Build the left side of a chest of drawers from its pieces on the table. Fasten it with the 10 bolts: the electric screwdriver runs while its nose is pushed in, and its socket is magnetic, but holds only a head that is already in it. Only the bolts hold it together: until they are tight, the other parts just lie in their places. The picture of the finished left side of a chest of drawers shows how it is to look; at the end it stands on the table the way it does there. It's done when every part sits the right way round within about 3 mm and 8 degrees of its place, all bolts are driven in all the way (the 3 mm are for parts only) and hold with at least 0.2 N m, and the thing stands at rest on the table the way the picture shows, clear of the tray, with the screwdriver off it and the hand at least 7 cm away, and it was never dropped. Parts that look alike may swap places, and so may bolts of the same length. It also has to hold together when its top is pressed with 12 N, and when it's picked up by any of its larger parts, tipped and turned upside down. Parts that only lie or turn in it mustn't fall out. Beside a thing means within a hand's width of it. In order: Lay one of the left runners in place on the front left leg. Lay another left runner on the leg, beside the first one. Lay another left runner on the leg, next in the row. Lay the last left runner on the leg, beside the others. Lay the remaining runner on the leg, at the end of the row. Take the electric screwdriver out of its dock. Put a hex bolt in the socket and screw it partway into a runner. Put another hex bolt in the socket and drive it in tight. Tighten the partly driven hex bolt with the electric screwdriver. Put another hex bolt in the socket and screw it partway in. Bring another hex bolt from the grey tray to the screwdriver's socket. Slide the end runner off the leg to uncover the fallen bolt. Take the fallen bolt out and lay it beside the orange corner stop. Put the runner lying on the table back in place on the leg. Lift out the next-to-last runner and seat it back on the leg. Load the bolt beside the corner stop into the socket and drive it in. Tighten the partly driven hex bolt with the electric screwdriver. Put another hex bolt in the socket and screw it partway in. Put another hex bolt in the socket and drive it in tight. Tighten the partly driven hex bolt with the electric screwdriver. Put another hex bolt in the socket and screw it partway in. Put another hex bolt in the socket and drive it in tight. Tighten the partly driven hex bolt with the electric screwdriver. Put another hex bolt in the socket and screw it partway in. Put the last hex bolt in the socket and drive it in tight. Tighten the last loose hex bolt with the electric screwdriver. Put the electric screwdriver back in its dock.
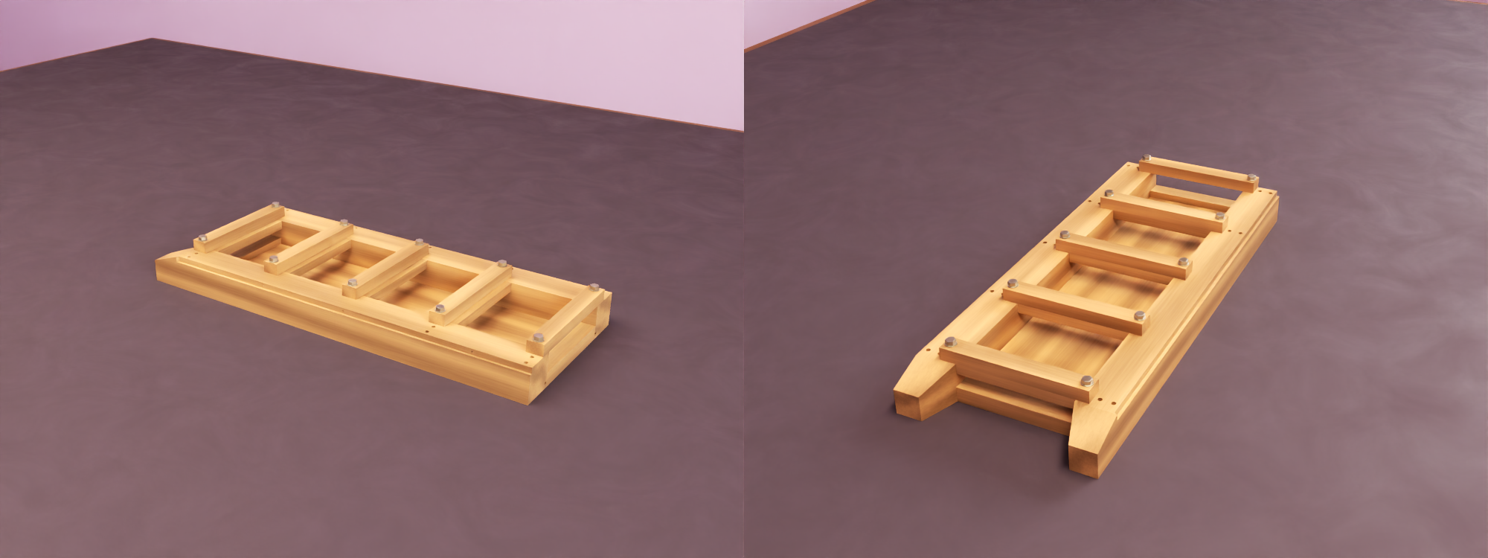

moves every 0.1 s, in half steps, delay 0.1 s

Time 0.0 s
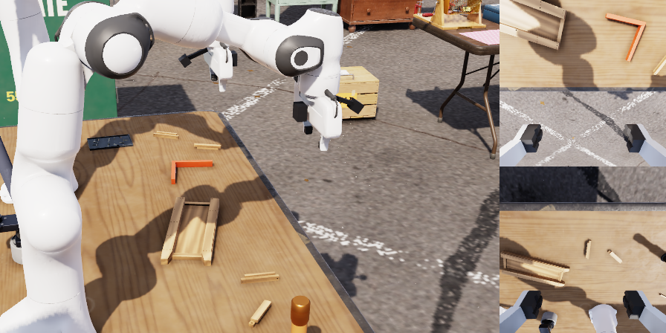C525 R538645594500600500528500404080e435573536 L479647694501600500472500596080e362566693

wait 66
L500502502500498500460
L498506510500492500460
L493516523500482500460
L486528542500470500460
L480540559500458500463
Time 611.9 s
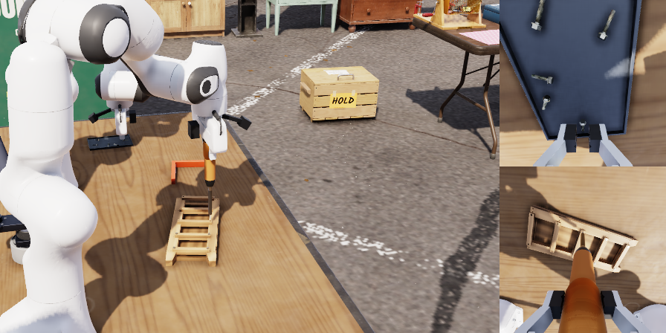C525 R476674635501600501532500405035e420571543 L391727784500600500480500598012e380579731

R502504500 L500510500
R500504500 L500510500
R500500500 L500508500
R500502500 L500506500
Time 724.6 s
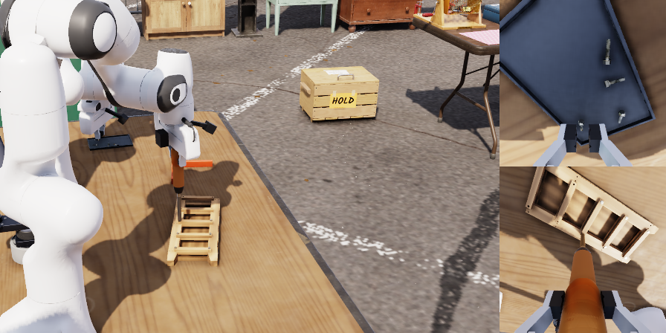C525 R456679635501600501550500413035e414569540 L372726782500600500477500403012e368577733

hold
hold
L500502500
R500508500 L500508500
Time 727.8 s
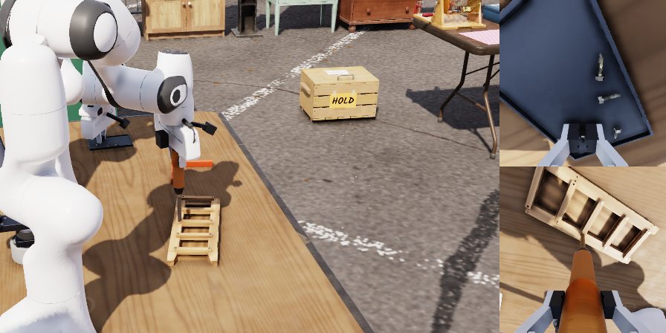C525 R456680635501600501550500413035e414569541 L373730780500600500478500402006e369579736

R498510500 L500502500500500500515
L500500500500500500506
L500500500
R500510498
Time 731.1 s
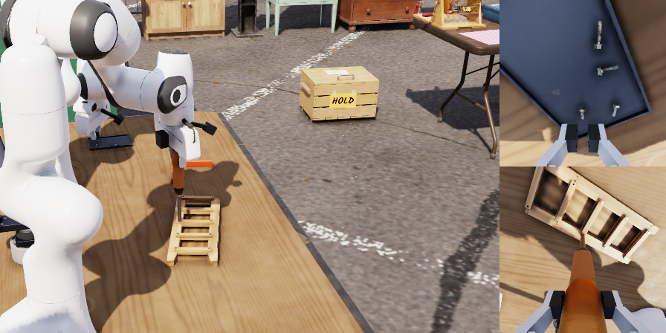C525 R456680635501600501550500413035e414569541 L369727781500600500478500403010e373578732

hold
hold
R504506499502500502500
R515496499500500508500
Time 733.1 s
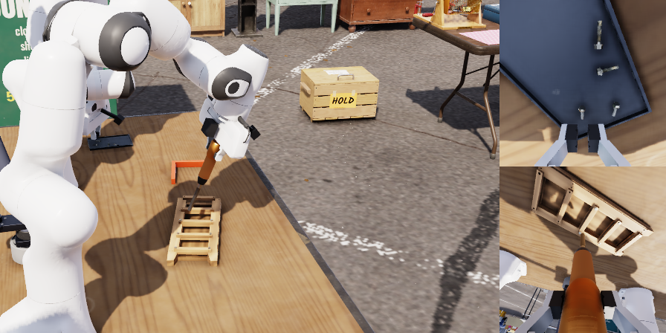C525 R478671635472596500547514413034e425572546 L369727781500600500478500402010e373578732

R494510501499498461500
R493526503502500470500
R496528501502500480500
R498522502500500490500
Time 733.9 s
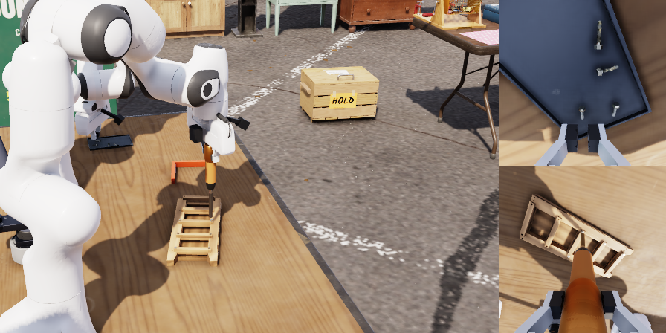C525 R477676635500600501550500413034e421571544 L369727781500600500478500402010e373578732

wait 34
R502502500 L500504500500498500500
R504506503 L500510502500494500500
R504510503 L500512502500494500500
R502508500 L500512500
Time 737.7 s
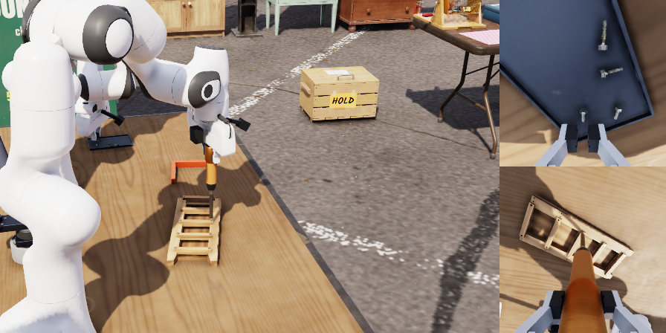C525 R477677635500600501550500413034e422571545 L369728781500600500481500402010e374579734

R500510500 L500508498
R500510500 L500508500
R500510500 L500506500
R502512500 L498504500
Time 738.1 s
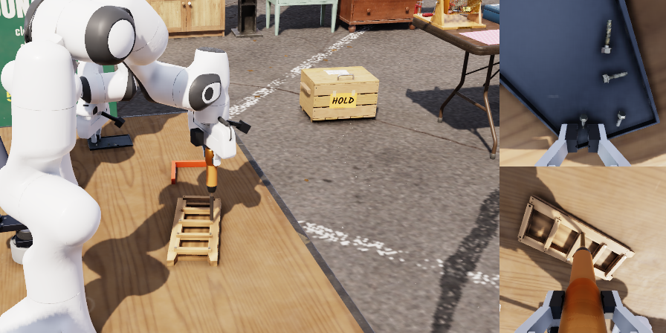C525 R477679635500600500550500413034e422572546 L369730781500600500481500402010e374580736

R500508500 L500502500
hold
L500502500
R498506500
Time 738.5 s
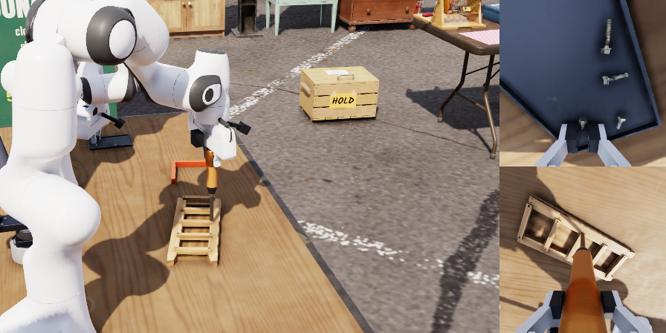C525 R478679635500600500550500413034e423572546 L369730781500600500481500402010e374581736

R498506498 L500502500
hold
R500508498
R500510500 L500504500
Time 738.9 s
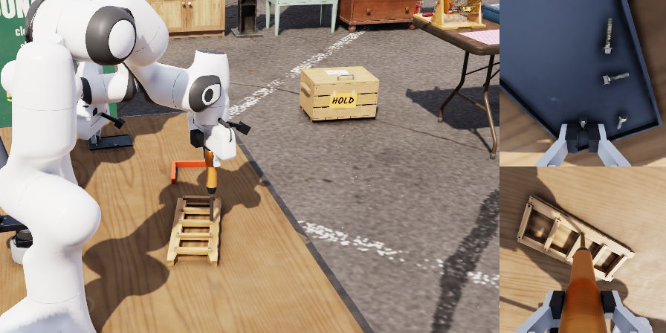C525 R477679635500600501550500413034e422572546 L369730781500600500481500402010e374581736

R500510500
hold
hold
hold
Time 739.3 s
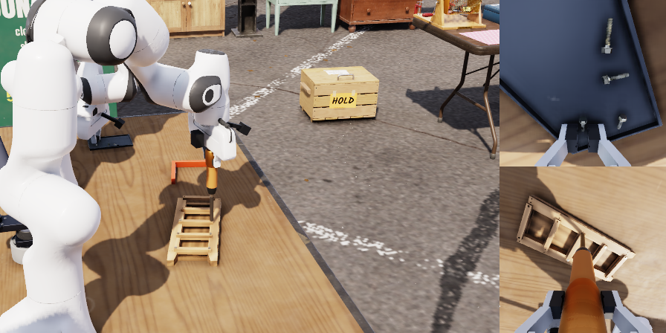C525 R478680635500600500550500413034e423572546 L369730781500600500481500402010e374581736

hold
hold
hold
R500510500
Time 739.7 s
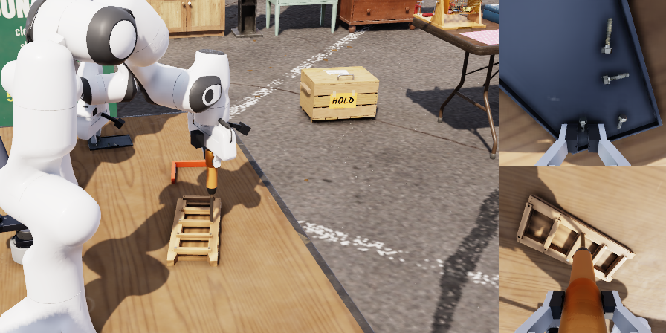C525 R478680635500600500550500413034e423572546 L369730781500600500481500402010e374581736

hold
hold
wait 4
R498510498
hold
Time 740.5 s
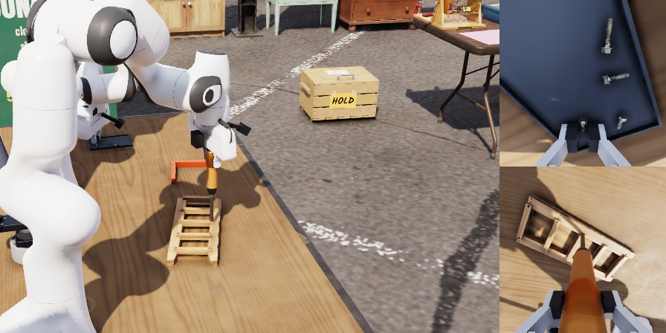C525 R478680635500600500550500413034e423572546 L369730781500600500481500402010e374581736

hold
hold
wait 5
R500512500
hold
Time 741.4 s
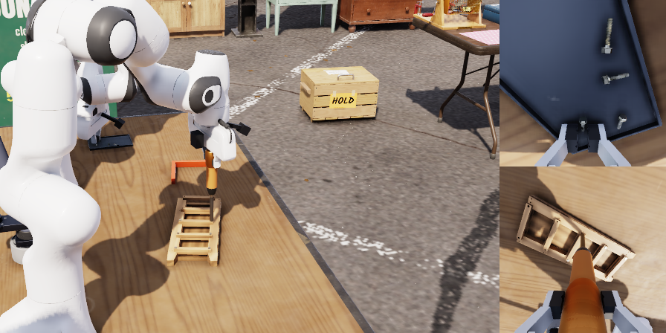C525 R478680635500600500550500413034e423572546 L369730781500600500481500402010e374581736

hold
R498512498502500498500
hold
hold
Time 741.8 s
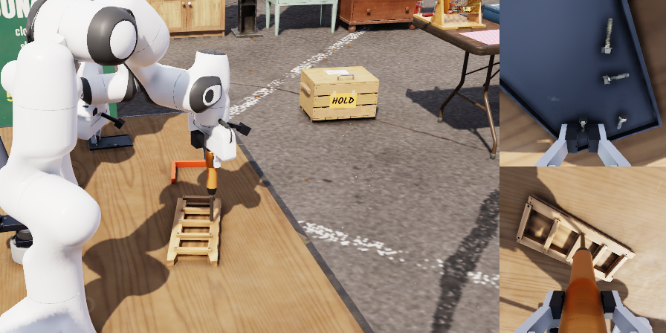C525 R477680635500600500550500413034e423572546 L369730781500600500481500402010e374581736

Le536508493
hold
hold
L498504500
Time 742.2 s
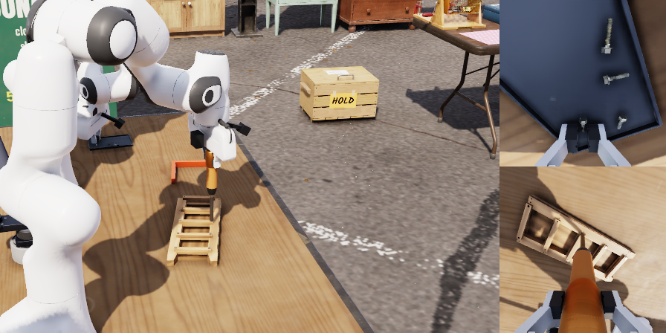C525 R477680635500600500550500413034e423572546 L368730781500600500481500402010e378581735

hold
hold
L500504498
hold
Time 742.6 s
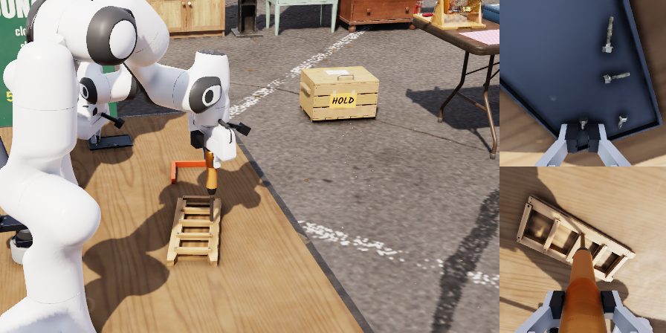C525 R478680635500600501550500413034e423572546 L368730781500600500481500402010e378581735

hold
L500502498
L500500498
L500498500
hold
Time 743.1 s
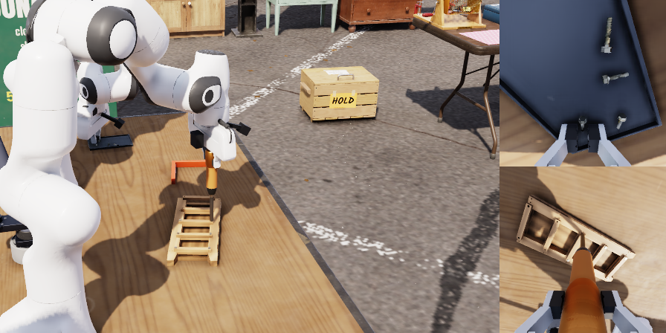C525 R477680635500600500550500413034e423572546 L368730781500600500481500402010e378581735

hold
hold
L500502500
hold
hold
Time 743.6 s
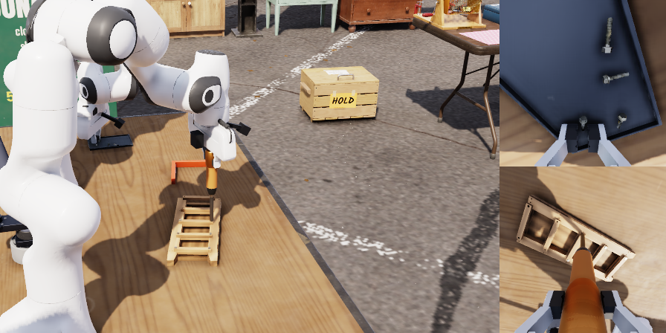C525 R477680635500600500550500413034e423572546 L369730781500600500481500402010e378581735

hold
hold
hold
hold
hold
hold
hold
hold
hold
hold
hold
hold
hold
hold
hold
L500498500
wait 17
L500500500500500500490
hold
hold
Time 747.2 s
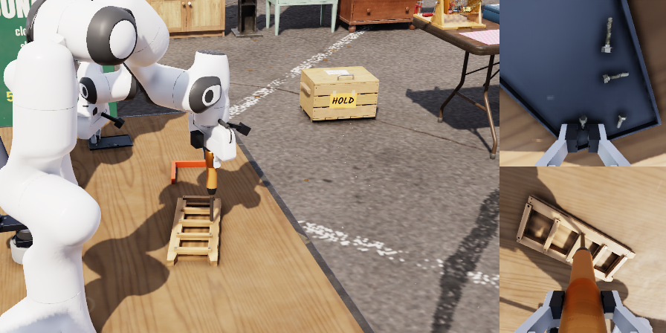C525 R477680635500600500550500413034e423572546 L369730781500600500481500402010e378581735

hold
hold
hold
L500498500
L500492500
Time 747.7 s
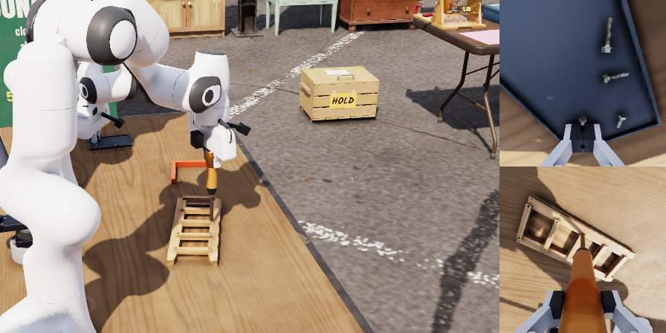C525 R477680635500600500550500413034e423572546 L368730781500600500481500402002e378581735

L500484500
L500474500
L500474500
L502486500
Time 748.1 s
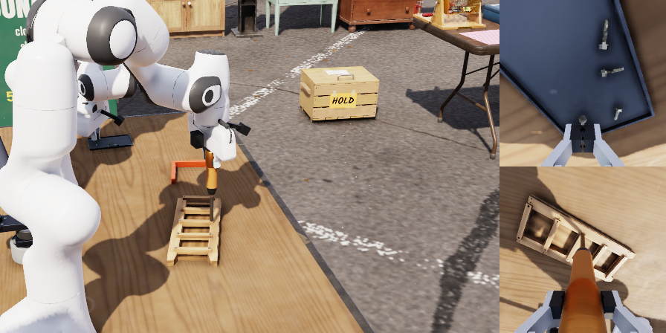C525 R477680635500600500550500413034e423572546 L368726781500600500481500402002e377578730

hold
hold
hold
Le509502496
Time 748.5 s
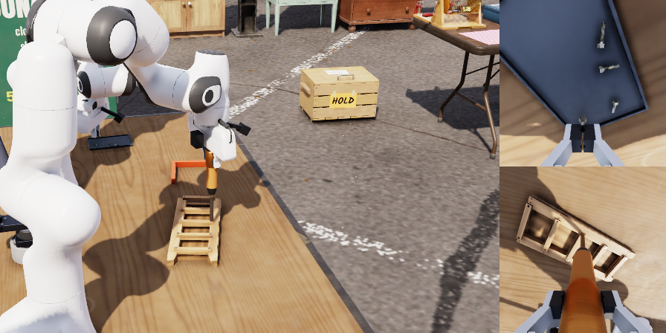C525 R477680635500600500550500413034e423572546 L369725781500600500481500402002e377577729

hold
hold
hold
hold
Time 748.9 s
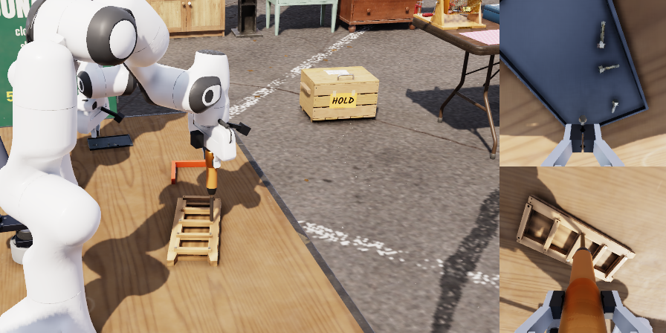C525 R477680635500600500550500413034e423572546 L369725781500600500481500402002e378578729

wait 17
R500510500
R498502510496500497500 L502496498498500500500
R494494521489500496500e514508513 L507490497
R488498539479500492500 L523486496495504495500
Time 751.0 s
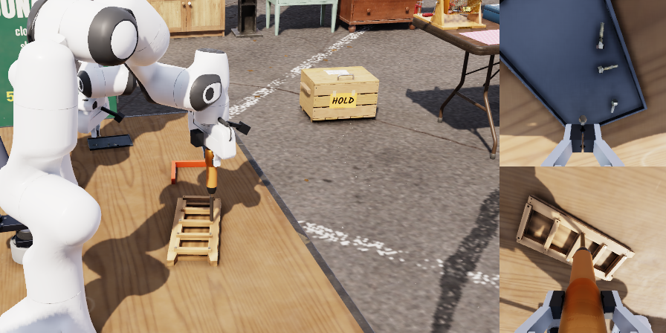C525 R477679638502600495550495413034e424573548 L369724781500600499481499402002e378577727

R484504552473500491500 L542484492487508491500
R480508559468500488500 L564480486482514488500
R481510557470500488500 L583478481477516483500
R481514555469498490500 L595480473475518481500
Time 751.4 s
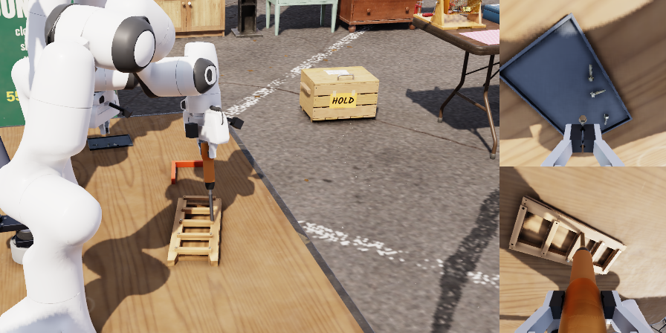C525 R473681648511595471547469417034e429581562 L382720778508599486472489405002e375574723

R482514552469498490500 L600482468474518479500
R488508532477500492500 L603482461474518477500
R493496513 L602482455472518474500
R499488506 L597482450475518473500
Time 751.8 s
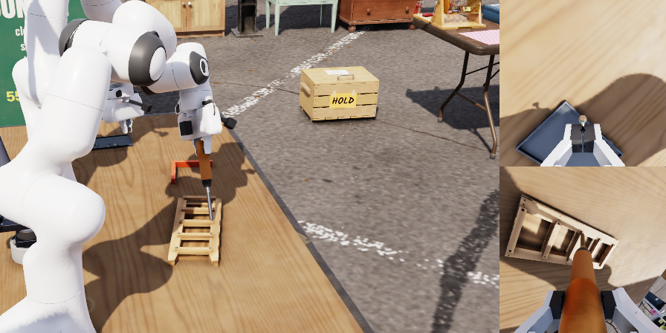C525 R471682655516589456545454424034e431590572 L404717770520592466457477413002e377574721

R497486507500498502500 L592480446475516473500
R493478513501494504500 L587478439475516473500
R492466523505488507500 L584478433477516471500
R489454535508482510500 L581480428477514471500
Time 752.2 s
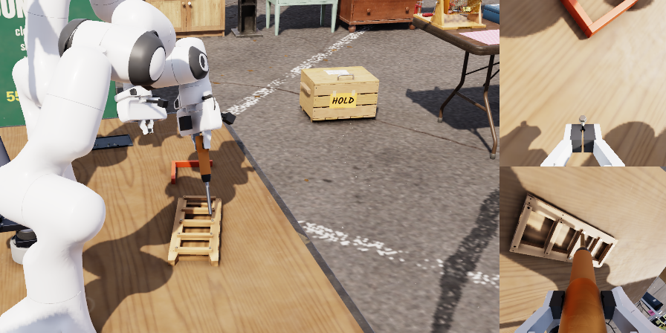C525 R470678659515590459551457425034e430589572 L423712757531580448441473424002e380574720

R486448542511478514500 L576484425477512471500
R484442550513472517500 L570486422477512469500
R485440554515468517500 L564486421477512469500
R483444554517466518500 L559486416477510469500
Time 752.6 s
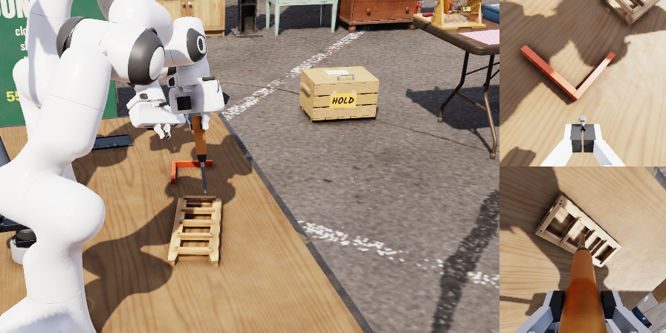C525 R467666669511595470570471434034e430589572 L438709740540563433428476435002e384576720

R482446553519466518500 L556486411479508470500
R482446553520466514500 L550482408479508470500
R484444552518466512500 L544478407479508470500
R482448552518466512500 L539480406480506468500
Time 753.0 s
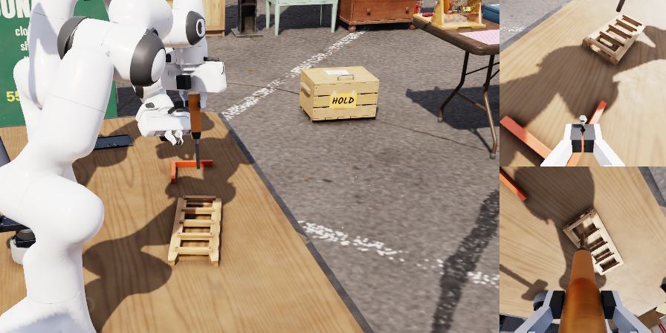C525 R463654680506599486587488453034e431589572 L449705721546542422419484443002e388577719

R483454548518466512500 L535484405482504468500
R486466540517472507500 L530486406481504470500
R490478533513478505500 L526484407483504472500
R492492523509486504500 L521488421486502479500
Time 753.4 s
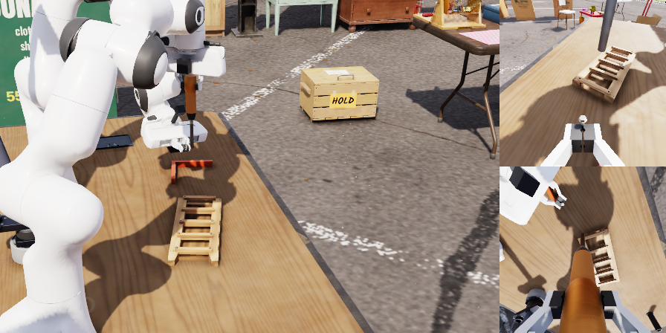C525 R460647689501600499596499472034e432591573 L455702701550521416415495448002e393579718

R495502513506492503500 L520492437491500484500
R498504508504496501500 L514498458494500491500
R500506502 L509502475
R500504500 L504502491
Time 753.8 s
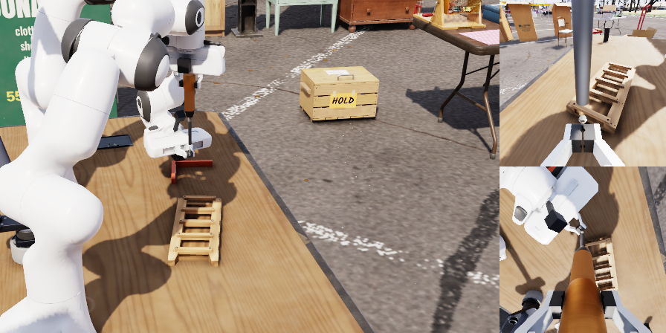C525 R459648691500600501597500476034e432591573 L459701691551513415414499448002e396581717

hold
hold
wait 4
L500500500500500498500
hold
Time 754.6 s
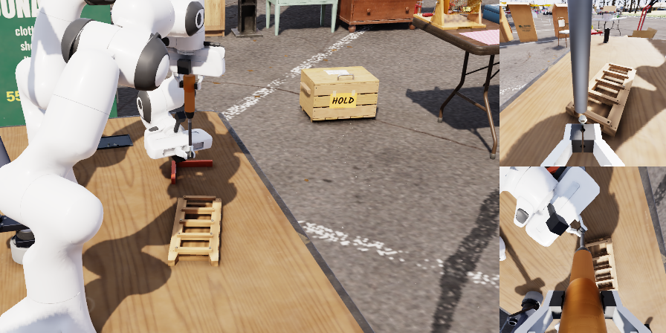C525 R459648691500600502597500476034e432591573 L459701690551513415414500448002e396581717

hold
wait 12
R501506496
R502516492
R501518494
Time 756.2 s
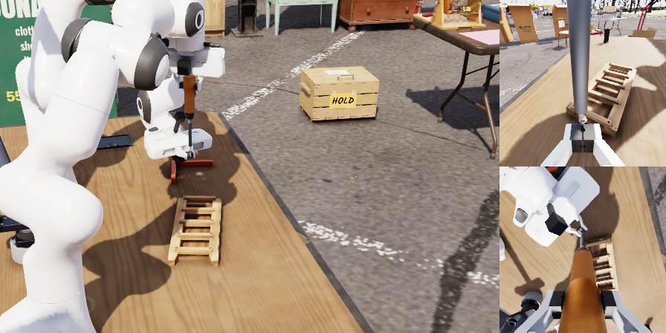C525 R459650690500600501597500476034e432591573 L459701690551513415414500448002e396581717

R500512498
R500508500
R500506500 L500498500
R500504500
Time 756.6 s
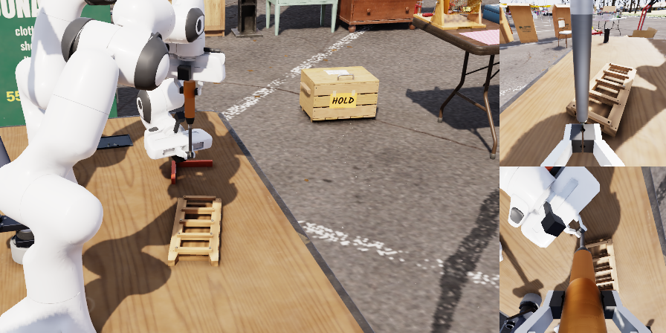C525 R459653690500600501597501476034e433591573 L459701690551513415414500448002e396581717

R500502500
R500504500
hold
R500502500500508500500
R500502500500520500500
R498502500500526500500
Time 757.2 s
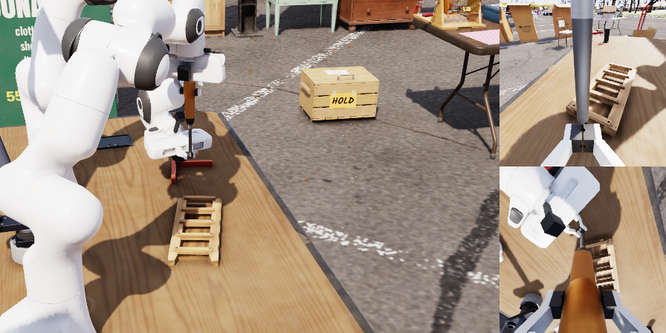C525 R459653690500600501596501472034e432591573 L459701690551513415414500448002e396581717

R498502500500526498500
R500502500502526500500
R502504498502528500500
R500504500500528500500
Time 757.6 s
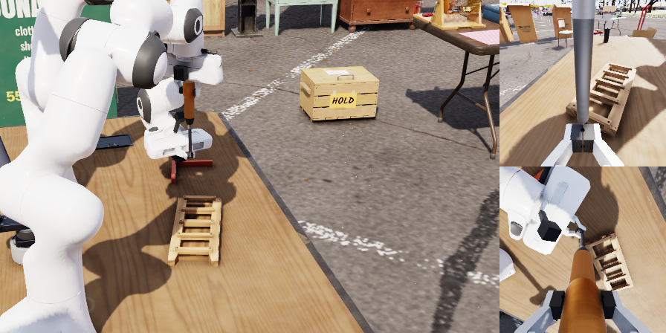C525 R459653690500600502588501453034e431590572 L459701690551513415414500448001e396581717

R498502502500526500500
R500502500500526500500
R500502500500528500500
R500502500500528500500
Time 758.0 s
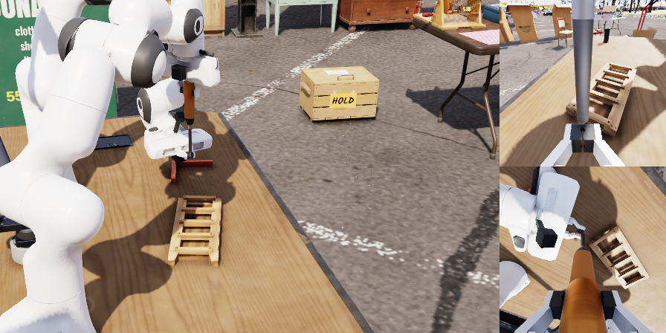C525 R459653690501600501576501435034e430590573 L459701690551513415414500448002e396581717

R500502500500526500500
R500502500500526500500
R500502500500528500500
R500502500500528500500
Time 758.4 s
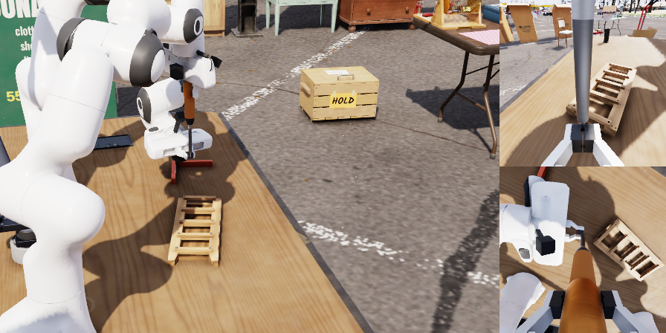C525 R459653690501600501561500421034e430590573 L459701690551513415414500448001e396581717

R500502500500526500500
R500502500500526500500
R500502500500526500500
R500502500500528500500
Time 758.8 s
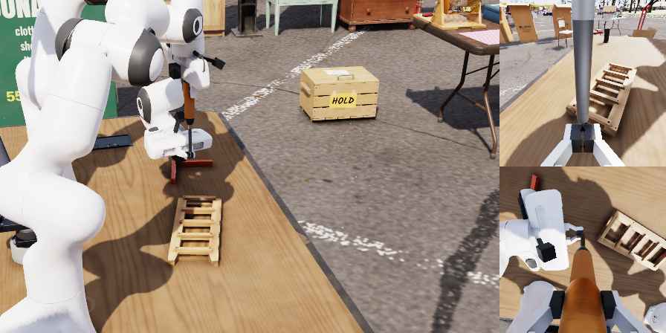C525 R459653690501600501543501410034e429590573 L459701690551513415414500448002e396581717

R498502502500526498500
hold
R500504500500496500500
R502504500500486500500
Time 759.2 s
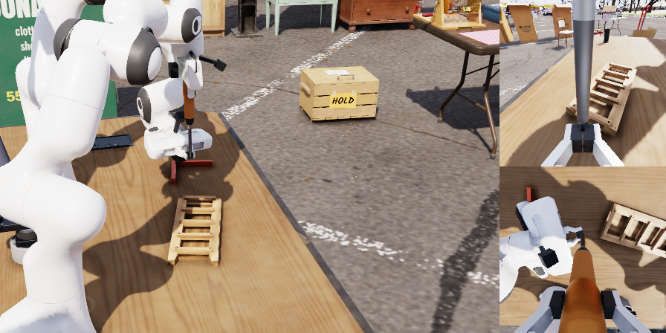C525 R459653690502600501531500405034e429590574 L459701690551513415414500448001e396581717

R500504500500486500500
R500504500500486500500
R502502500500486500500
R502502500500488500500
